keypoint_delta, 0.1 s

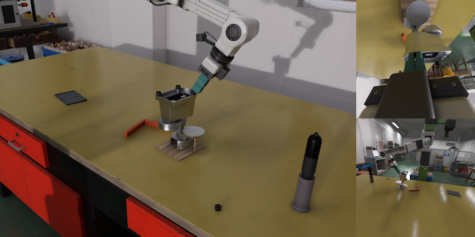R 69 368 1010, -46 85 26, -49 0 -87, 6. Base. Camera 1346, 1 43 90, 100 -2 0

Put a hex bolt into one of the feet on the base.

R500502500497500496503500506 B500500500
